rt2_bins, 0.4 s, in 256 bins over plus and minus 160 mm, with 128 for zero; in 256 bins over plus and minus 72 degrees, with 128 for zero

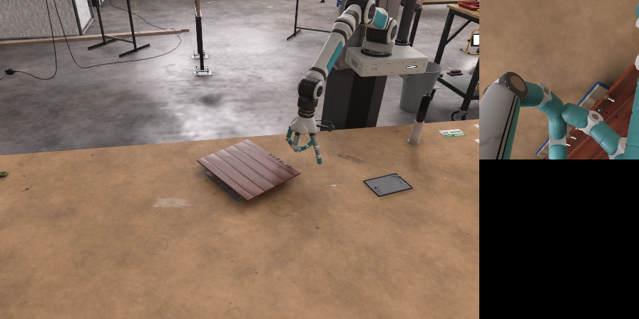R 554 -495 72, 6 -7 -100, 15 -99 8, 2, tips 0 -7 131, 100 -32 139, 7 7 132, -7 7 132, -99 -33 139. Base. Camera 1743 -894 864, -82 11 -56, 14 99 0

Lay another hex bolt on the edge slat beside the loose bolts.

0 93 65 127 124 130 156 255 128 128 128 128 128 128 128 127 127 128 128 128 128 128 128 128 128 128
